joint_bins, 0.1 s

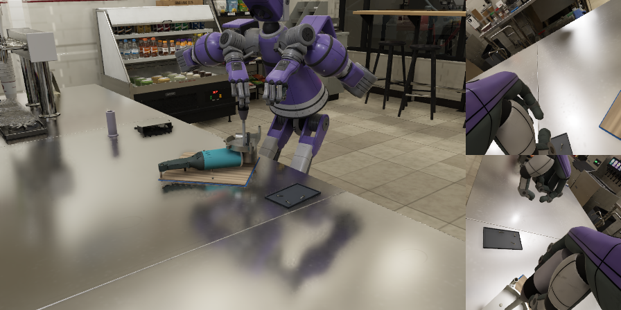R joints 111 6 -72 93 58 -76 40, 509 167 239, 0 6 -100, 72 69 4, 29, tips 15 23 124, 24 67 125, 6 68 125, -10 43 55. L joints 83 57 -25 104 58 -92 25, 560 330 261, 0 -1 -100, -100 0 0, 7, tips 18 -31 106, 18 -63 108, 6 -43 74, -10 -40 66. Torso joints 384. Base. Camera 1621 1036 572, -72 -60 -34, -63 78 -2

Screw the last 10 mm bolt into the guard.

129 128 129 127 129 127 128 37 128 128 128 128 128 128 128 128 128 128 128 128 128 128 128 128 128 128 128 18 128 128 128 128 128 128 128 128 128 128 128 128 128 128 128 128
